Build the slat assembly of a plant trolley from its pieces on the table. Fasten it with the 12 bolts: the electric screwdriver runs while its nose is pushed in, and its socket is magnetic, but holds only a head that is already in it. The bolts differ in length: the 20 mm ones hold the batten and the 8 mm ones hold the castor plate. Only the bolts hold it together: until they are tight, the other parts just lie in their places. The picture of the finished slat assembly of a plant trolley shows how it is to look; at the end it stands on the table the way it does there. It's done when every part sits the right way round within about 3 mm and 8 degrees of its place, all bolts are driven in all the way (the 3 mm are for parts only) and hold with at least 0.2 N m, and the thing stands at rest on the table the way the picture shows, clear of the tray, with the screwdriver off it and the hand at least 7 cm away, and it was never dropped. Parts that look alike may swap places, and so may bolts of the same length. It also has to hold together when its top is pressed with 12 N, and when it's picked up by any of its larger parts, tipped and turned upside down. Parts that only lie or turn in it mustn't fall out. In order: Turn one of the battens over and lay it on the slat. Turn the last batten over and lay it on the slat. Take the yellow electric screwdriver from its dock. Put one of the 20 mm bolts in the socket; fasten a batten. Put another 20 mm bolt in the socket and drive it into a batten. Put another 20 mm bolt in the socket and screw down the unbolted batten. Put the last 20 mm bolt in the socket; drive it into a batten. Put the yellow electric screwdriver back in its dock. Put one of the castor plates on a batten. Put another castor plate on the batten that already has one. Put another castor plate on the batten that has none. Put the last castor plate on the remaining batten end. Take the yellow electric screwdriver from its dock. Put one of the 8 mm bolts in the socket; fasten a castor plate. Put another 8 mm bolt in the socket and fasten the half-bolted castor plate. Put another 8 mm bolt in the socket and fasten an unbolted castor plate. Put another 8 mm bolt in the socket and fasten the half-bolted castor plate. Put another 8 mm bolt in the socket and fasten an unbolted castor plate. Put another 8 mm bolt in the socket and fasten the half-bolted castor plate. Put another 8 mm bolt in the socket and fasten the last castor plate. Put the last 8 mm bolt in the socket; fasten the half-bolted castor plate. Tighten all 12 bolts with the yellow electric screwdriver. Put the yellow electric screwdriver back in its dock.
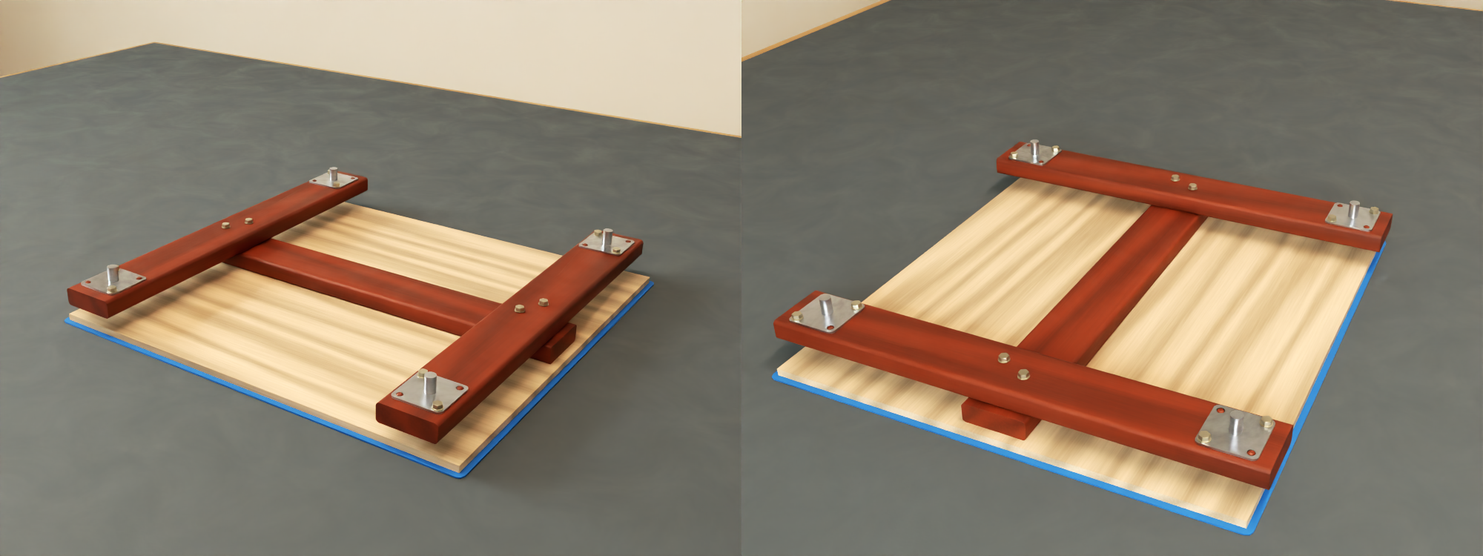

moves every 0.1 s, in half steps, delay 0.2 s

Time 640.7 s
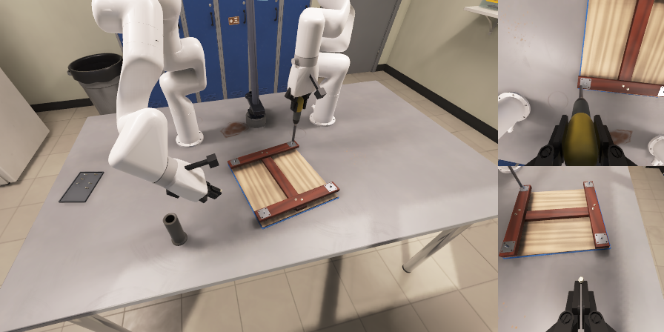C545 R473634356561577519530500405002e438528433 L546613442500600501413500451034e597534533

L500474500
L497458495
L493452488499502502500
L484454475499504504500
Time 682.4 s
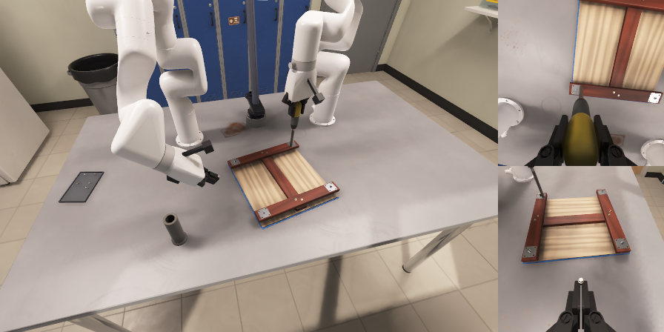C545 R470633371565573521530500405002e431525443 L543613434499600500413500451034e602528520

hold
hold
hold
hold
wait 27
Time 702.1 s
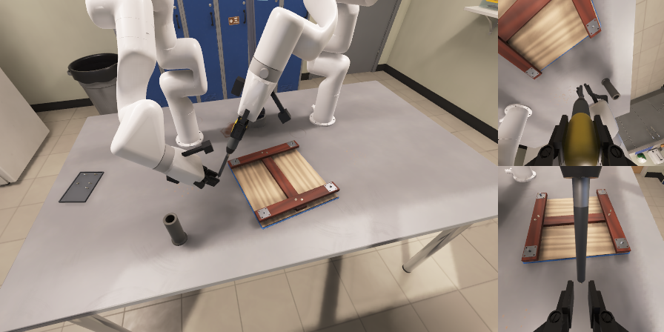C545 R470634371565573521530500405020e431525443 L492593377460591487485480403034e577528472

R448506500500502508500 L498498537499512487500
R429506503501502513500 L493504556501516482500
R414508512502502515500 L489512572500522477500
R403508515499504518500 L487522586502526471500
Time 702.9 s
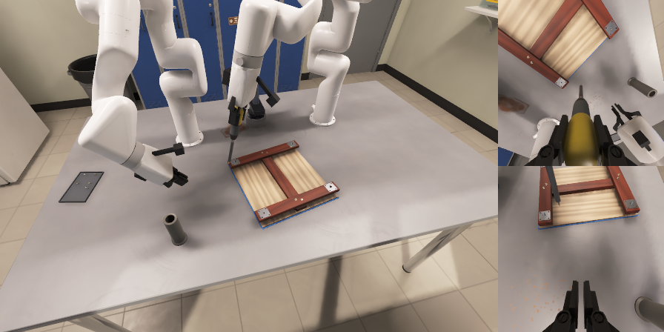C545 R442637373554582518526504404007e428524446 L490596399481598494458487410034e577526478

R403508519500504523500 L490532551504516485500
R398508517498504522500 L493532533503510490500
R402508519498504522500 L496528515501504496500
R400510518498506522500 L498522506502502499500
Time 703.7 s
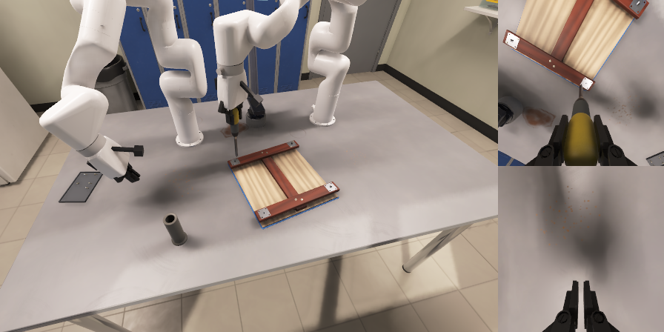C545 R398641381527595513515509402007e425524451 L487608416499600500441500419034e573527477

R399506514497506520500
R400508516497506520500
R402508517496506522500
R402510519496506522500
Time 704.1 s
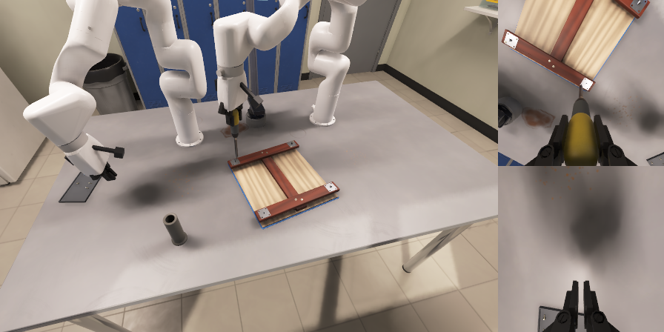C545 R376642384513599510509509401007e422524449 L487609416499600500441500419034e573527477

R402510517494506521500
R400508518494506521500
R399506520494506521500
R402506519494506521500
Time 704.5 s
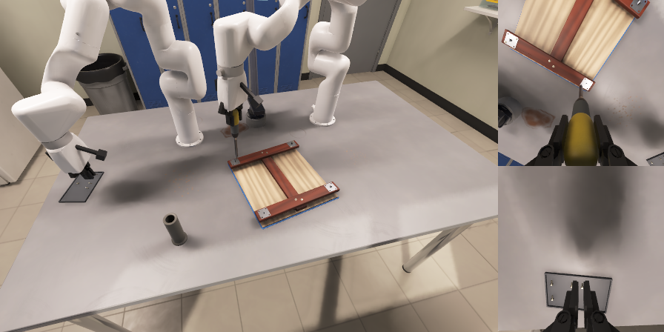C545 R355644388498600507504507400007e419525445 L487609416499600500441500419034e573527477

R406508518494506521500
R423514510495504517500
R438520508496504513500
R459522505497502510500
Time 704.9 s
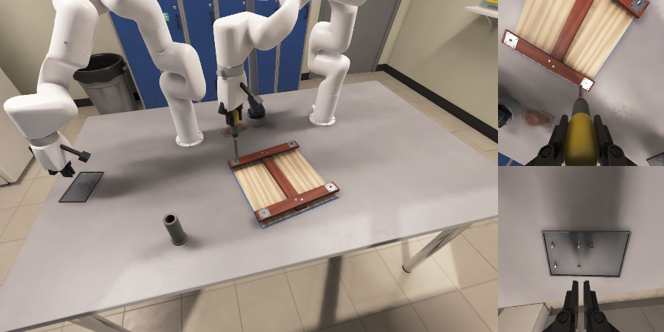C545 R334646392483599503498503400007e415528439 L487609416499600500441499419034e573527477

R474520503498502508500
R487516501
R496514499
hold
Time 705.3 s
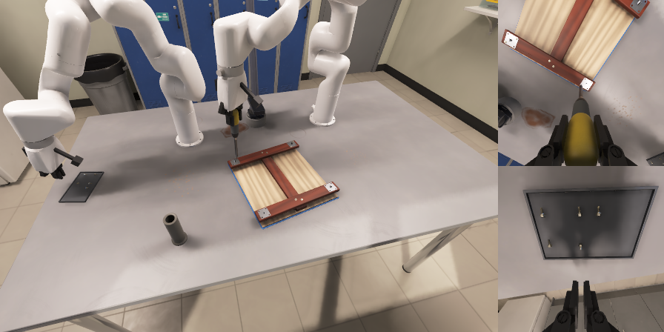C545 R324650394476597502496501400007e410531433 L487609416499600500441500419034e573527477

hold
hold
R502500501
hold
hold
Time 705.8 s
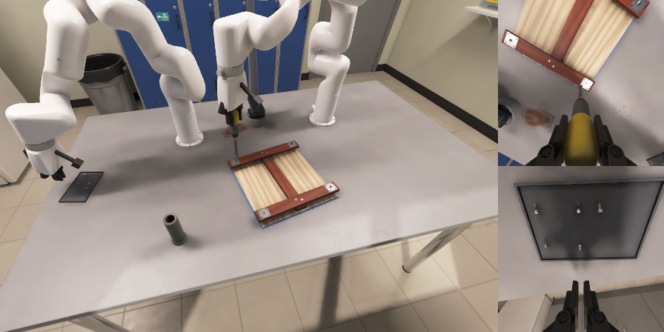C545 R323652394476597502496501400007e409532432 L487609416499600500441500419034e573527477

hold
hold
hold
hold
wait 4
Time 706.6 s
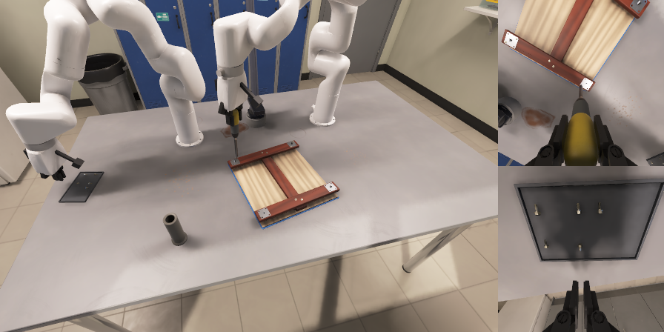C545 R323652394476597502496501400007e409532432 L487609416499600500441500419034e573527477

hold
hold
hold
hold
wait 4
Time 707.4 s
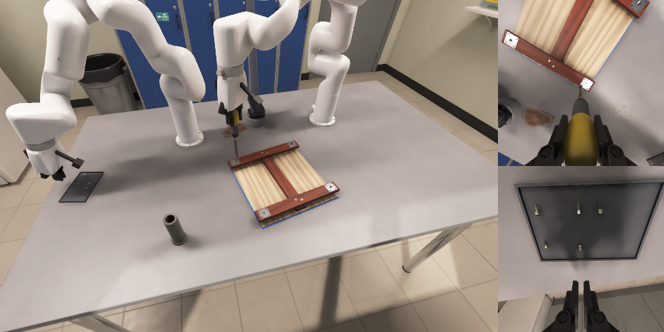C545 R323652394476597502496501400007e409532432 L487609416499600500441500419034e573527477

hold
hold
hold
hold
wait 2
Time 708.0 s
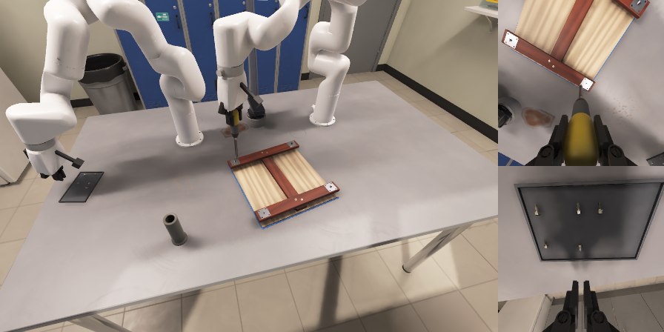C545 R323652394476597502496501400007e409532432 L487609416499600500441500419034e573527477

hold
hold
hold
hold
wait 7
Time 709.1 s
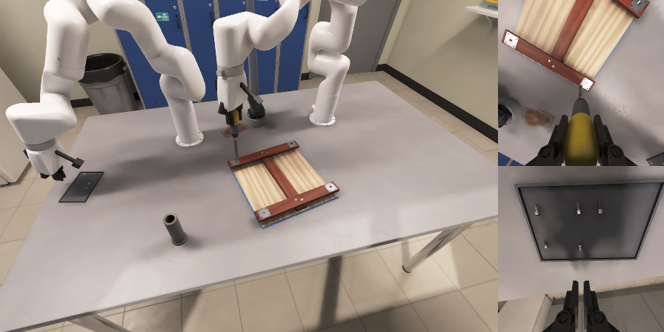C545 R323652394476597502496501400007e409532432 L487609416499600500441500419034e573527477

hold
hold
hold
hold
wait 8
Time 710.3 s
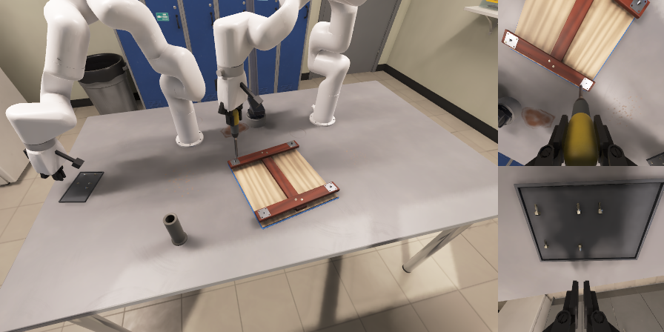C545 R323652394476597502496501400007e409532432 L487609416499600500441500419034e573527477

hold
hold
hold
hold
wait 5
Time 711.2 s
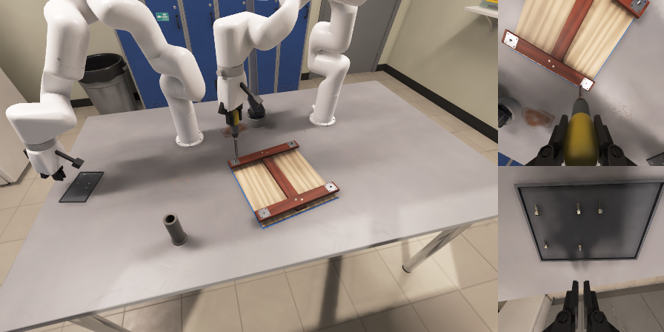C545 R323652394476597502496501400007e409532432 L487609416499600500441500419034e573527477

hold
hold
hold
hold
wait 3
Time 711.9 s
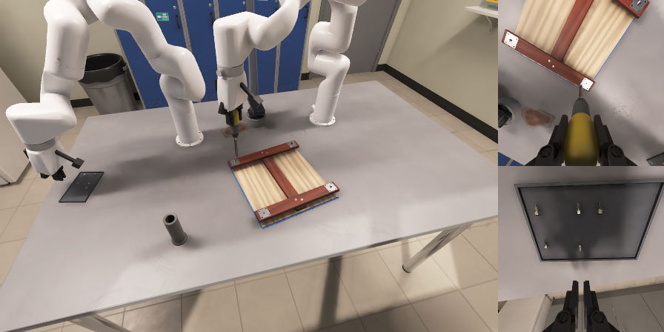C545 R323652394476597502496501400007e409532432 L487609416499600500441500419034e573527477

hold
hold
hold
hold
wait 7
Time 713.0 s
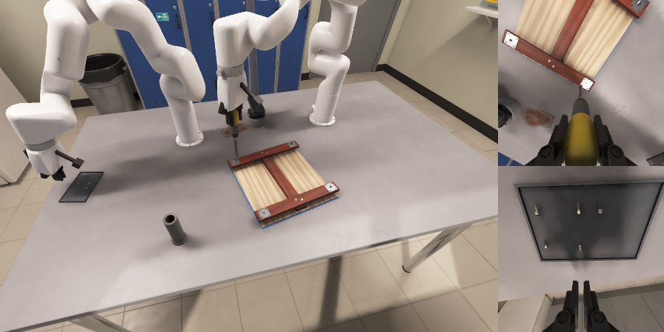C545 R323652394476597502496501400007e409532432 L487609416499600500441500419034e573527477

hold
hold
hold
hold
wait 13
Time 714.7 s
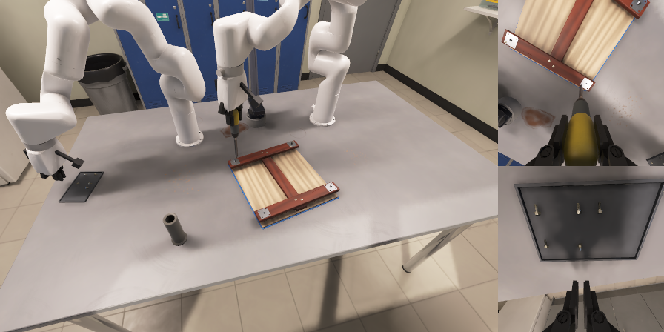C545 R323652394476597502496501400007e409532432 L487609416499600500441500419034e573527477

hold
hold
hold
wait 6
R504502501 L500500500
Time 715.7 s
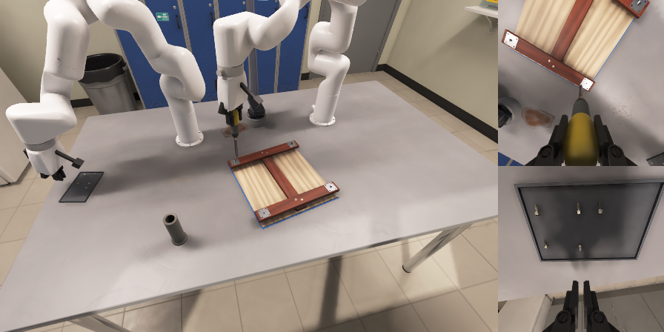C545 R323652394476597502496501400007e409532432 L487609416499600500441500419034e573527477

R510506501
R521512500 L500502500
R530518498 L498502499
R532520498 L498504499
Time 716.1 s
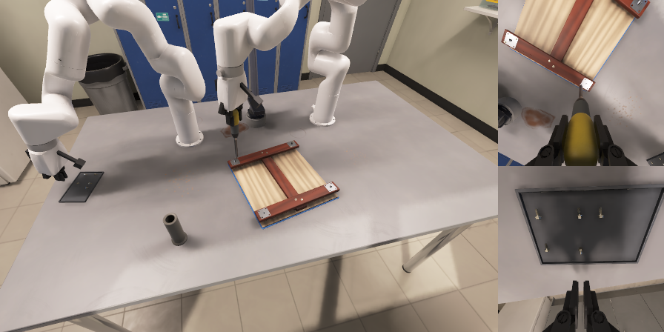C545 R325653394476597502496501400007e410531432 L487609416499600500441500419034e573527477

R529520500 L500504500
R519514499 L500504500
R510512501 L500504500
R502508501
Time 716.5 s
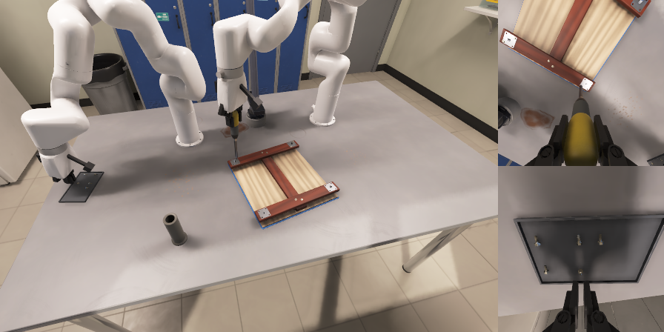C545 R331657394476597502496501400007e411531431 L486610416499600500441500419034e572528477

R502510501
R500508500
R500506500
hold
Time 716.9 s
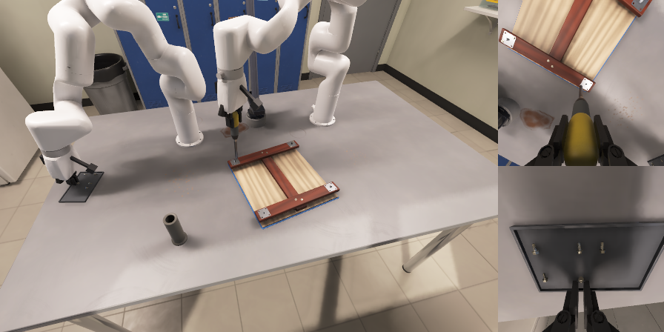C545 R332659393476597502496501400007e411532430 L486611416499600500441500419034e572528477

hold
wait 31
R499504502500500500493
hold
hold
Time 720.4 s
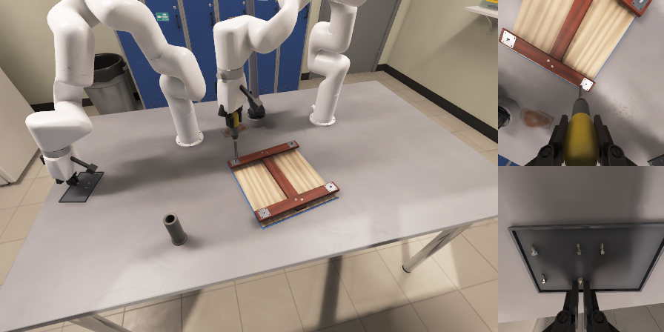C545 R332659393476597502496501400007e411532430 L486611416499600500441500419034e572528477

hold
hold
hold
hold
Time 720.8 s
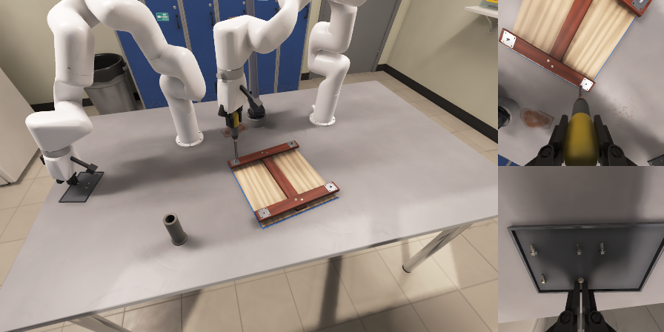C545 R332659393476597501496500400002e410532430 L486611416499600500441500419034e572528477

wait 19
R499502502
R499500502 L501500498
R499492502 L500502500
R499482502
R505470497 L499502502
R514464495501498498500
